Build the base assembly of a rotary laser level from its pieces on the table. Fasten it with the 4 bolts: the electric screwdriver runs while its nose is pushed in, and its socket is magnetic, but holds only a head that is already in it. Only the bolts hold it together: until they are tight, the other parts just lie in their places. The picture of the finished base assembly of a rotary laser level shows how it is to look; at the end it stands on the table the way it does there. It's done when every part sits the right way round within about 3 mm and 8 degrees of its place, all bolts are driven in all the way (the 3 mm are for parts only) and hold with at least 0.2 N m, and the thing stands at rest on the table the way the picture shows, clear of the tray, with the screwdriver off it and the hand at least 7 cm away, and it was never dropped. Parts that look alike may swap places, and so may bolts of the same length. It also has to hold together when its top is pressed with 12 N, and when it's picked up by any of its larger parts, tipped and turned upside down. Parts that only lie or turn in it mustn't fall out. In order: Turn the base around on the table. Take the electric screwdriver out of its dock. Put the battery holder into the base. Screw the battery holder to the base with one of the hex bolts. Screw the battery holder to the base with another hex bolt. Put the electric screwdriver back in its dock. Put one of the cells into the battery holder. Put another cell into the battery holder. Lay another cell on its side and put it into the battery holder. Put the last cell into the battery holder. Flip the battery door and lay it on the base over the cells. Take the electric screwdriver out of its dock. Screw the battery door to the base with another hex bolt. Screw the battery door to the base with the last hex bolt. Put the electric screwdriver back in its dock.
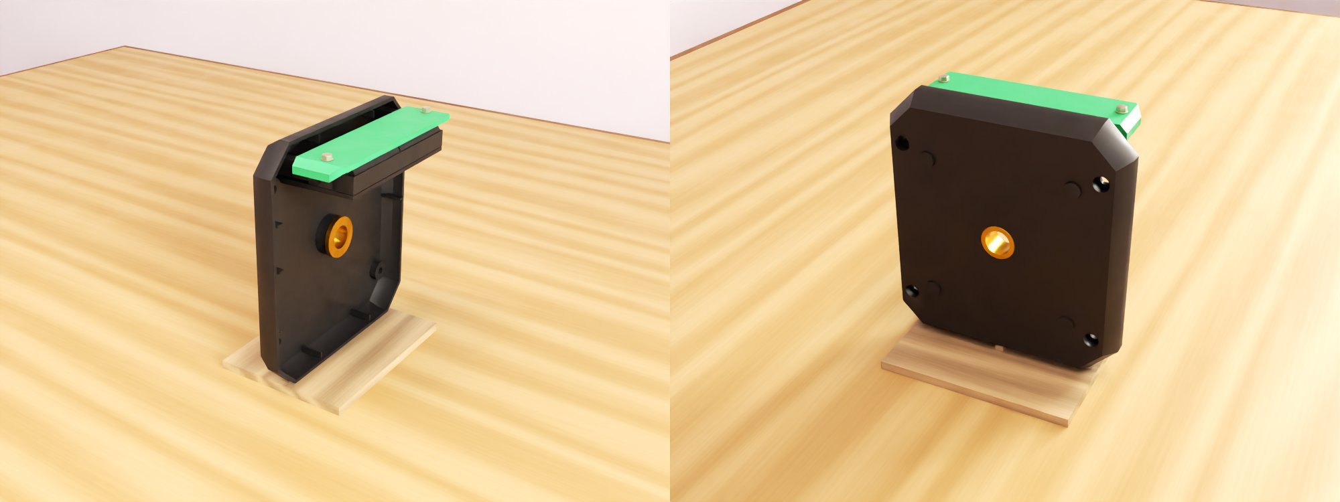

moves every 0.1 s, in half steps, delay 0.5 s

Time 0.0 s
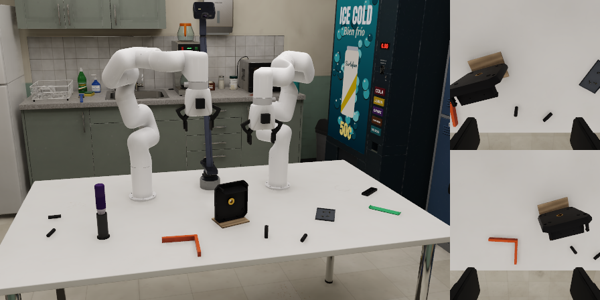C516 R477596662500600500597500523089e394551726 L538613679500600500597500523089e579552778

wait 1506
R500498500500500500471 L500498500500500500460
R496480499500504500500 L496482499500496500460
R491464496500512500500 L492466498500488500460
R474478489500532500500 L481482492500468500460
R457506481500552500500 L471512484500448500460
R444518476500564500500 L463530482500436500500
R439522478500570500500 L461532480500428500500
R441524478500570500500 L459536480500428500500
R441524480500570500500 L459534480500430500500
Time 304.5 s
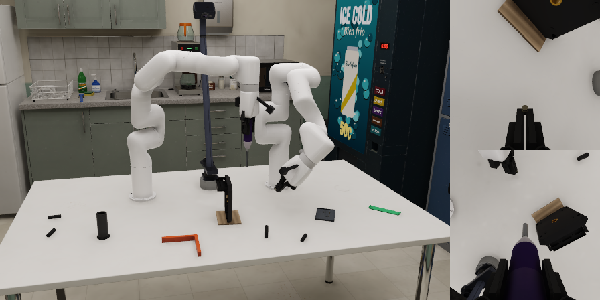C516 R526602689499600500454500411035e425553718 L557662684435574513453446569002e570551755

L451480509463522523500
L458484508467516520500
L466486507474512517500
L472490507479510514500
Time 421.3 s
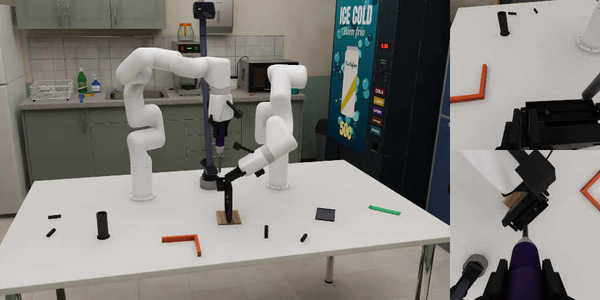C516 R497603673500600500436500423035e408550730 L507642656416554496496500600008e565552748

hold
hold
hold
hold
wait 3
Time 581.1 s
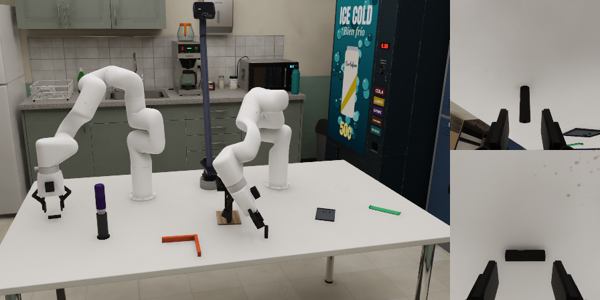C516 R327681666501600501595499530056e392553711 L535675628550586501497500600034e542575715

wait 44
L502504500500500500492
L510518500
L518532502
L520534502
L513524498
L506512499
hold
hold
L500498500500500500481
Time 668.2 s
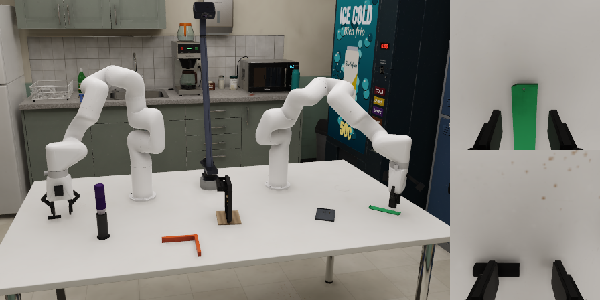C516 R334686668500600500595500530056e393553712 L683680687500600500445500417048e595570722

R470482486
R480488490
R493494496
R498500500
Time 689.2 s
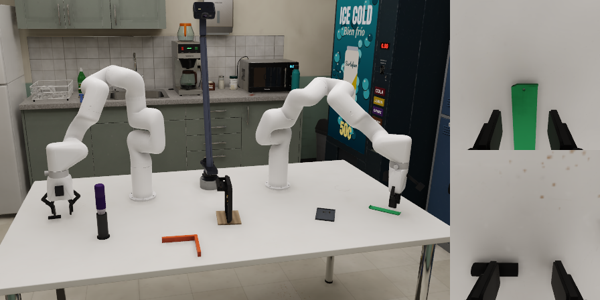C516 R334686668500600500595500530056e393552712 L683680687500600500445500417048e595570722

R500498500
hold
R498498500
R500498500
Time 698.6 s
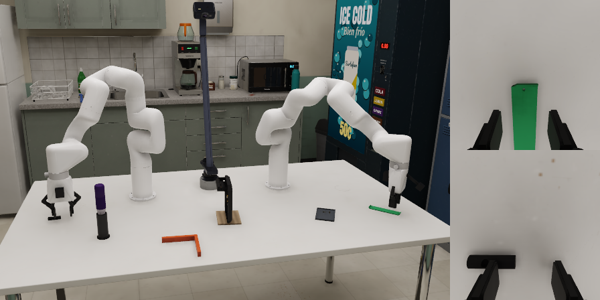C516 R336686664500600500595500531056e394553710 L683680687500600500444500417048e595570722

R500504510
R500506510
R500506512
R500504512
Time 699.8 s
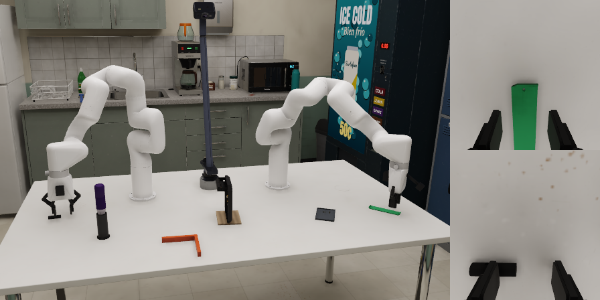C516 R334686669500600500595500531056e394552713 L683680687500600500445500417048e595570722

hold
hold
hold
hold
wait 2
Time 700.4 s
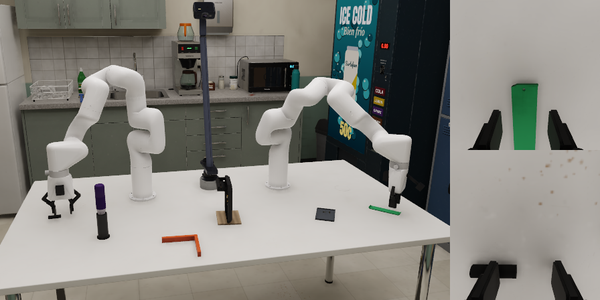C516 R334686670500600500595500531056e394552713 L683680687500600500445500417048e595570722

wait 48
R502502502
R502500502
R502498502
R500496500
R498494500
hold
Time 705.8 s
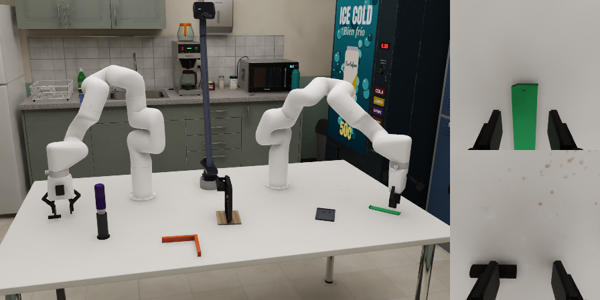C516 R334686670500600500595500531056e394552713 L683680687500600500445500417048e595570722

R500498500
R502498500
hold
R500498500
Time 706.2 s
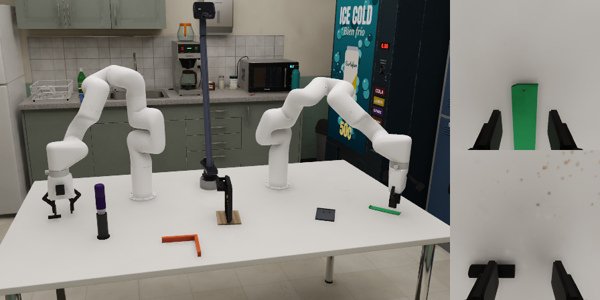C516 R335685670500600501595499531056e394552714 L683680687500600500445500417048e595570722

hold
R498498500
R500498500
R500498500
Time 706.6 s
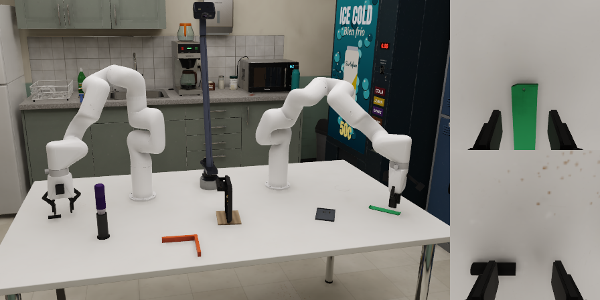C516 R335685670501600501595499531056e394552714 L683680687500600500445500417048e595570722

hold
hold
hold
hold
hold
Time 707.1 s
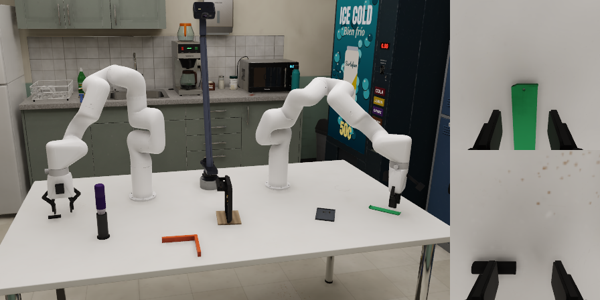C516 R334684670500600500595499531056e394552714 L683680687500600500445500417048e595570722

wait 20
R495494497
R482484490
R467478483
R463486482
R469494483
R486498491
R496498497
hold
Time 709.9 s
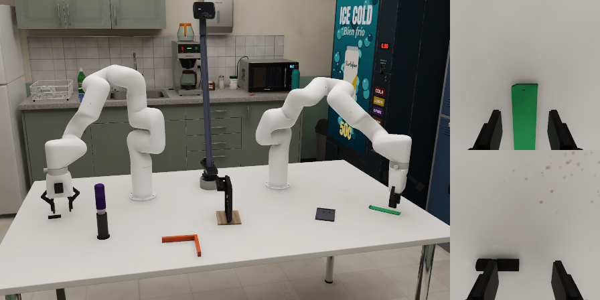C516 R333683669500600500595500531056e394552715 L683680687500600500445500417048e595570722

hold
hold
hold
hold
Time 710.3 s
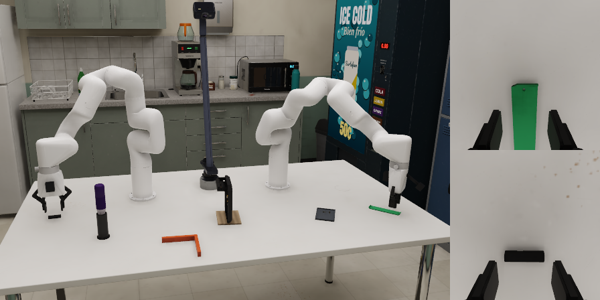C516 R327681666501600501595499531056e392553711 L683680687500600500444500417048e595570722

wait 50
R500502502496500497500
R499506504491500496500
R497512505487500495500
R497514505483500494500
R497514505483500494500
R499512504485500495500
R500514502489500496500
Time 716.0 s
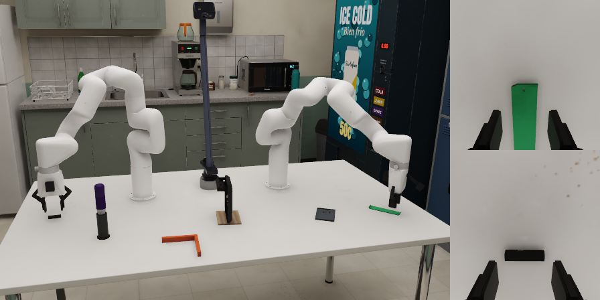C516 R327681666501600499595499531056e392553711 L682680687500600500444500417048e595570722

R500516500494502499500
R500514498
hold
R500502500
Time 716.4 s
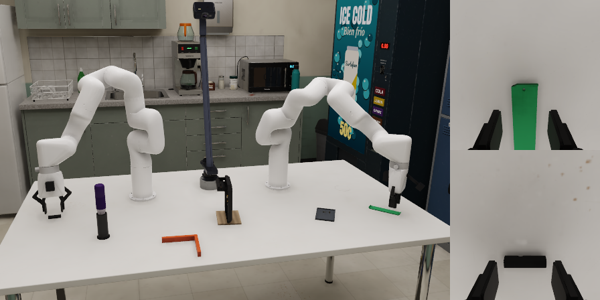C516 R326683667505599488595499531056e391553710 L683680687500600500445500417048e595570722

hold
R502500500500500500488
hold
hold
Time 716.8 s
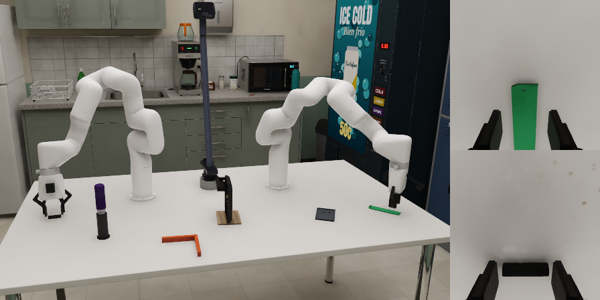C516 R326686667507598483595499530056e389554708 L683680687500600500444500417048e595570722

hold
hold
hold
R500500500500500500494
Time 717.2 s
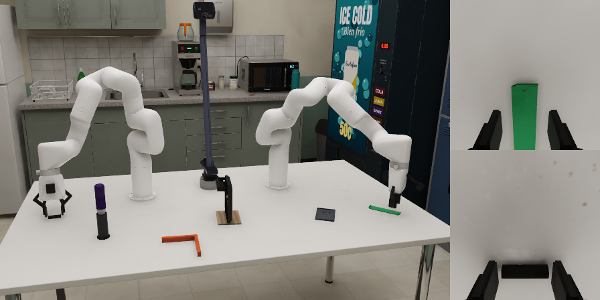C516 R326687667507598483595499530056e389554708 L683680687500600500445500417048e595570722

hold
hold
hold
hold
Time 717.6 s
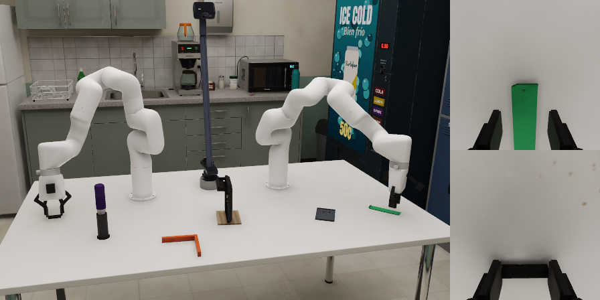C516 R326687667507598483595499530049e389554708 L683680687500600500445500417048e595570722

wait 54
R500492498
R503470496500498500500
R515448495500496500500
R543440488502490502500
R569442481504484503500
R580436475504482503500
R582434476504482503500e547500589
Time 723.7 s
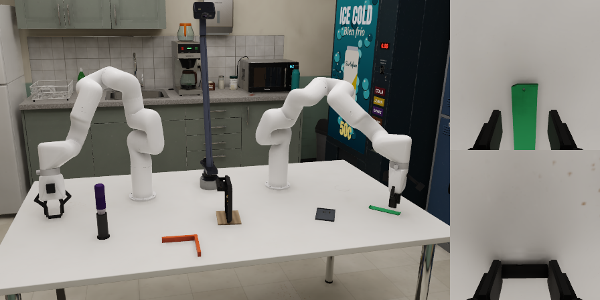C516 R326685667507598483595499530048e390553711 L683680687500600500445500417048e595570722

R585432474504480503500
R585434474504480503500
R586434477504480503500
R588436477504480501500
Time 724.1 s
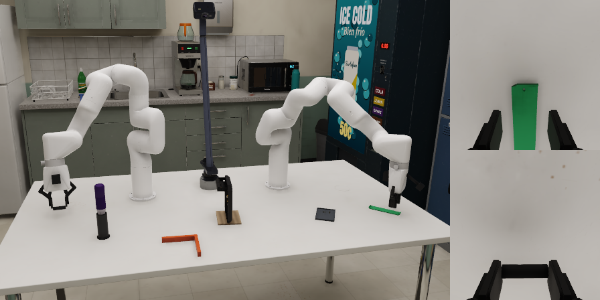C516 R335674665506598484593500537048e398551723 L683680687500600500445500417048e595570722

R586434477504482501500
R585436474506482501500
R583436472504480501500
R585438472504480501500
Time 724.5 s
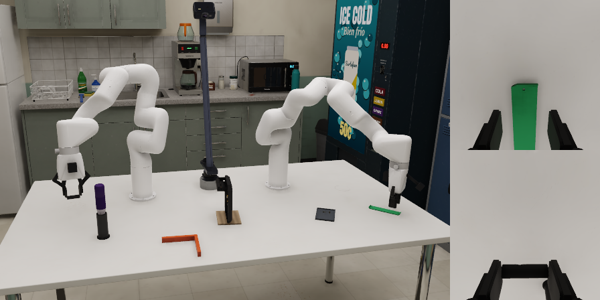C516 R353660659505599487587502550048e408552741 L683680687500600500445500417048e595570722

R583436474504480501500
R589438473504480501500
R593452474506480501500
R600472477506476501500
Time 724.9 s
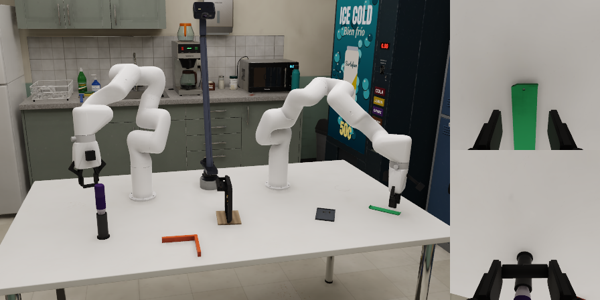C516 R371646654504599490579503561048e414555753 L683680687500600500445500417048e595570722

R606490489506476501500
R606500503504476501500
R607506517504476501500
R602508529504476499500
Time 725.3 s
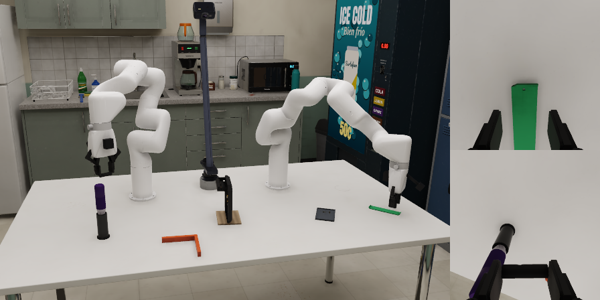C516 R390632649503600493569503572048e413557756 L683680687500600500445500417048e595570722

R599512536506476499500
R599510536506478501500
R603510537504478501500
R601508535504476499500
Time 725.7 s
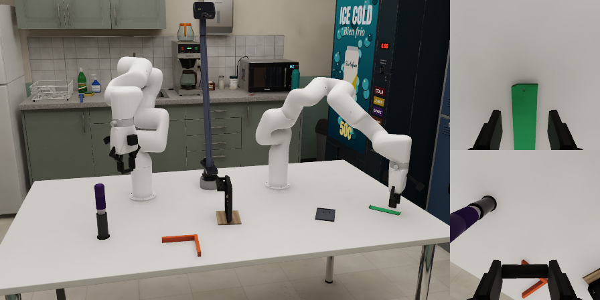C516 R412629646502600498555501583048e411556754 L682680687500600500444500417048e595570722

R599508536506478499500
R603508537506476499500
R602508533504476499500
R607510536506476499500
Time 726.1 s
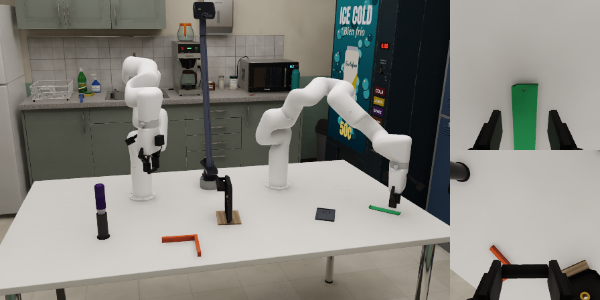C516 R434631654501600502540498592048e410557756 L683680687500600500445500417048e595570722

R605508537504478499500
R601506537504478499500
R595508534505478497500
R587512532505480497500
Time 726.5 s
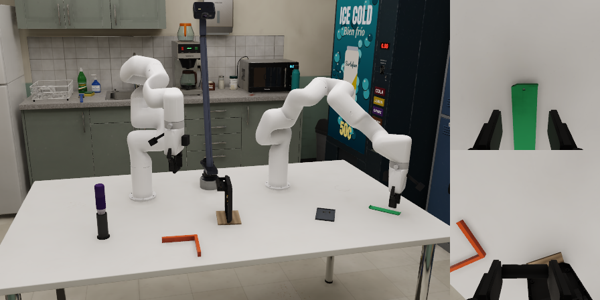C516 R456632661500600505523495597048e409555753 L683680687500600500445500417048e595570722

R578516530504482499500
R560522524504486499500
R532534513
R511536504500498498500
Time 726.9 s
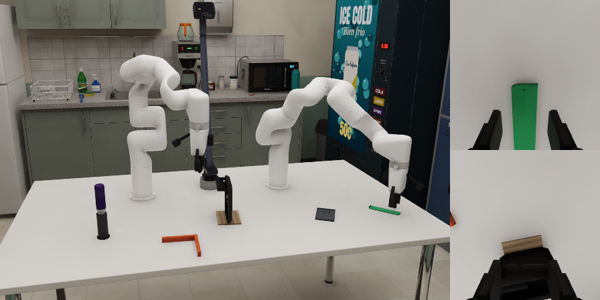C516 R480634669499600509506491599048e410552742 L683680687500600500445500417048e595570722

R500522500
R500506500
hold
hold
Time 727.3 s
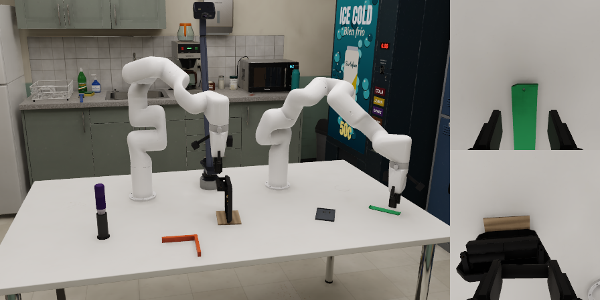C516 R496638676498599513492487599048e414551730 L682680687500600500445500417048e595570722

hold
hold
hold
hold
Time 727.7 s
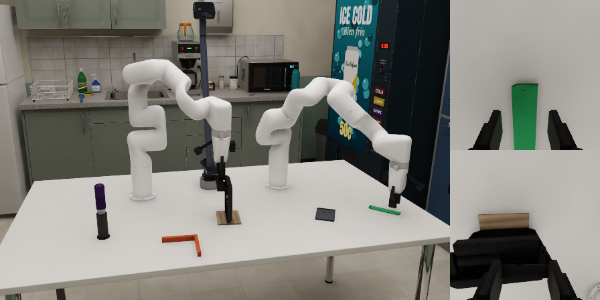C516 R498643676498599513491487599048e415551728 L683680687500600500445500417048e595570722

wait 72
R500502500
R502510498498500502500
R502516498
R502516500500500502500
R500512498
R499508496
R499506496
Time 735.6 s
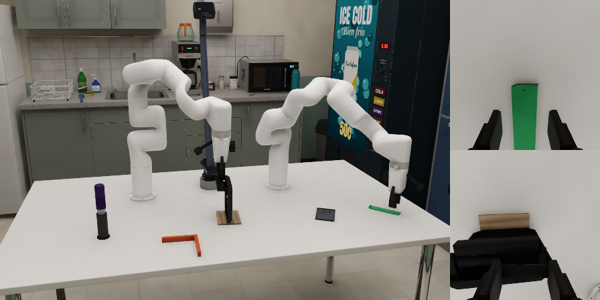C516 R498643676498599513491487599048e415551728 L683680687500600500445500417048e595570722

R498506498498502500500
R500506500496500499500
R500504500494500499500
R500504500492500498500
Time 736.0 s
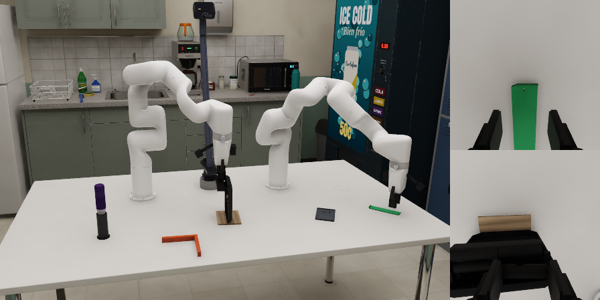C516 R498646676497599512491488599048e416551725 L683680687500600500444500417048e595570722

R500504502492500498500
R500504502492500500500
R500504502494500501500
R502502500496500499500
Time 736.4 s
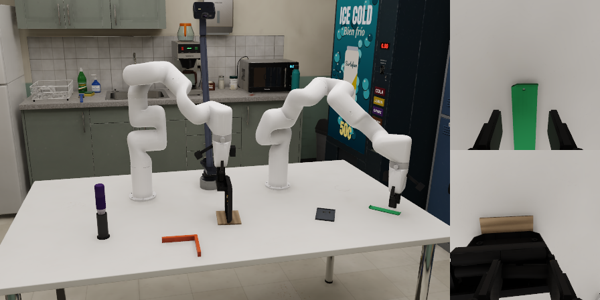C516 R498647675497599511492489599048e416551725 L683680687500600500445500417048e595570722

R500504500
hold
hold
R500502502500500500500
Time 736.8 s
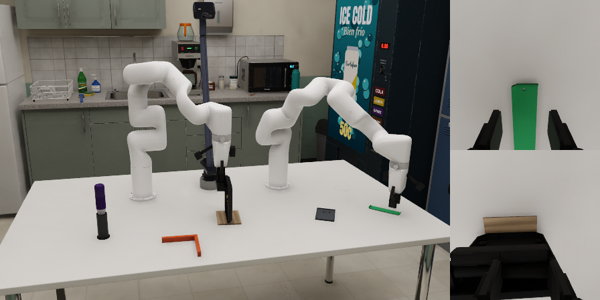C516 R498649676498600505492495600048e415551728 L683680687500600500445500417048e595570722

hold
hold
hold
hold
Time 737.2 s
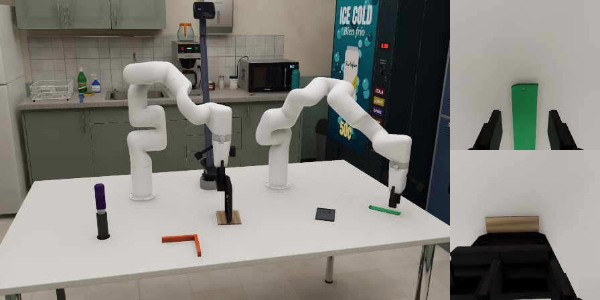C516 R498649676498600503492497600048e415551729 L683680687500600500445500417048e595570722

hold
hold
hold
hold
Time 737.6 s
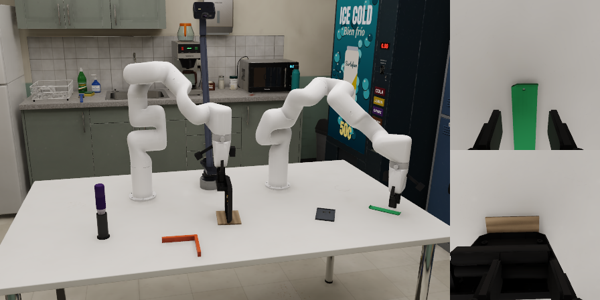C516 R498649676498600503492497600048e415551729 L683680687500600500445500417048e595570722

hold
hold
R500502500
hold
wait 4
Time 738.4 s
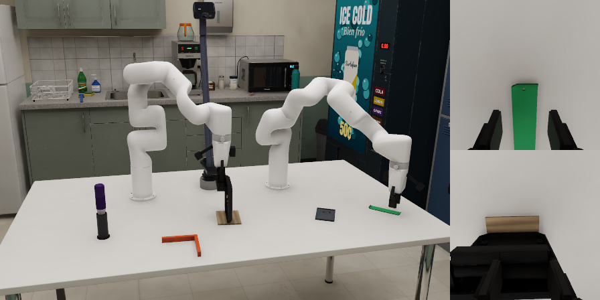C516 R498649676498600503492497600048e415551729 L683680687500600500445500417048e595570722

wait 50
R500502500500500500515
R500502500500500500506
hold
hold
hold
hold
hold
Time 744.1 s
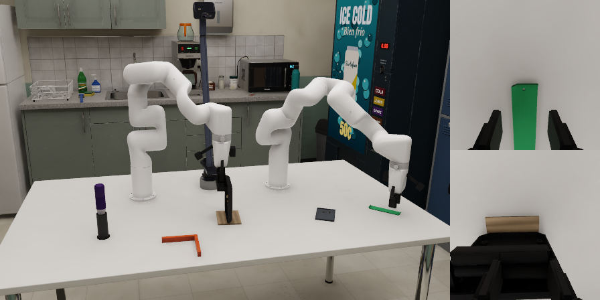C516 R498649676498600503492497600048e415551729 L683680687500600500445500417048e595570722

hold
hold
hold
R500500500
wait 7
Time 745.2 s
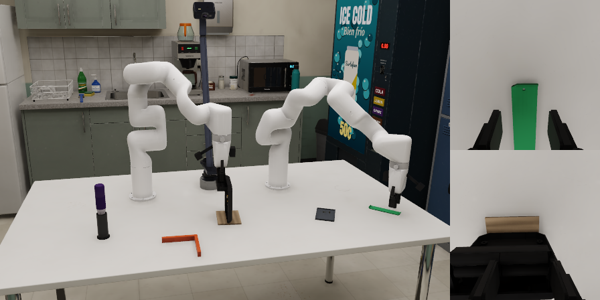C516 R498649676498600503492497600055e415551729 L683680687500600500445500417048e595570722

hold
hold
hold
hold
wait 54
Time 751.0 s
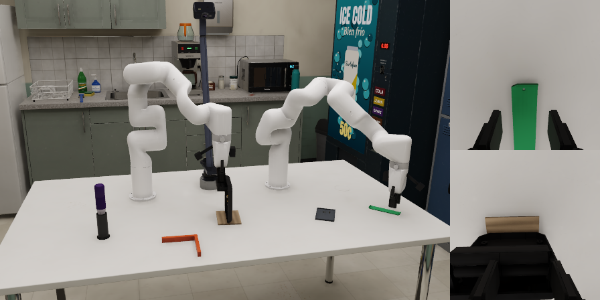C516 R498649676498600503492497600055e415551729 L683680687500600500445500417048e595570722

hold
hold
hold
hold
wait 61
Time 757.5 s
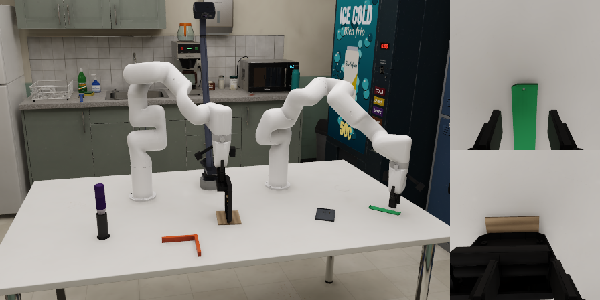C516 R498649676498600503492497600055e415551729 L683680687500600500445500417048e595570722

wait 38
R500494500
R496474499500498500500
R489456496500490500500
R464454485500470500500
R440464474502450498500
R423470468502438498500
R413476468500432500500
R415478466500430500500
R413480464500430500500
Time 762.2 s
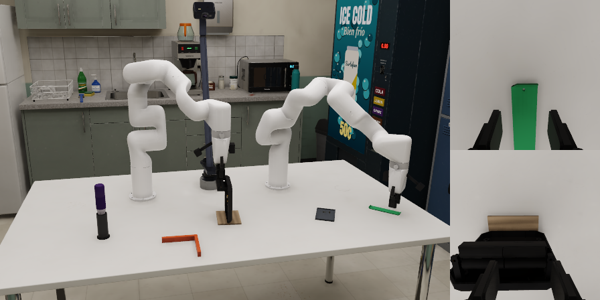C516 R497644676498600502488497599055e414551732 L683680687500600500444500417048e595570722

R415480466500430500500
R417478467500428498500
R417478467500430500500
R417478469500430500500
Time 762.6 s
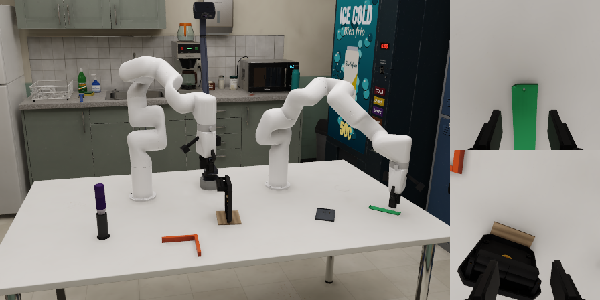C516 R481637669499600502447498585055e408552742 L683680687500600500445500417048e595570722

R420476470500432500500
R425478468500436500500
R436482473500444502500
R444486476500452502500
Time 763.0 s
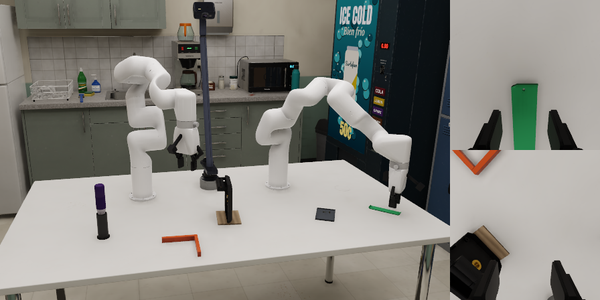C516 R460632661500600501408499539055e401554749 L683680687500600500445500417048e595570722

R455488481500460500500
R466492485500472500500
R485496493500486502500
hold
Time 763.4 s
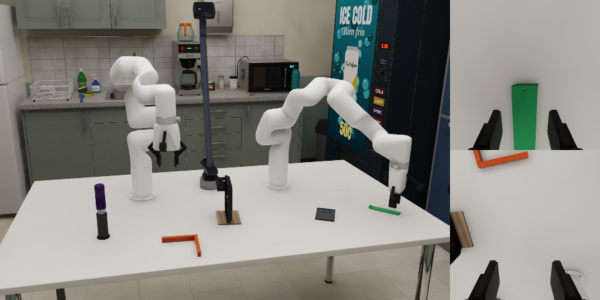C516 R445627655500600501400500495055e398555750 L683680687500600500445500417048e595570722

R500500500
hold
hold
hold
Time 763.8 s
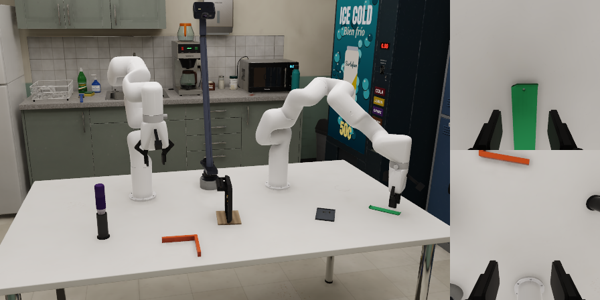C516 R435625651500600500406500466055e395555750 L683680687500600500445500417048e595570722

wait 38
L500504500
L500514500
L500526500
L502530500
L504524501
L504516501
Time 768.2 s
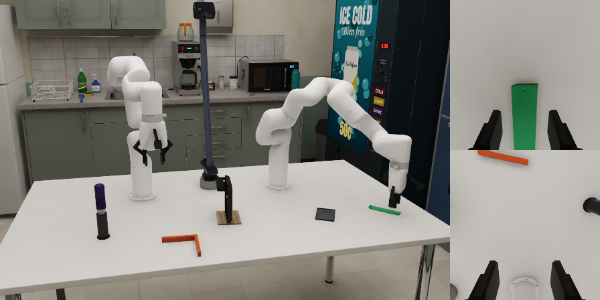C516 R434625650499600500407499464055e395555749 L683680687500600500445500417048e595570722

L498514500
L498510500
hold
L500504500
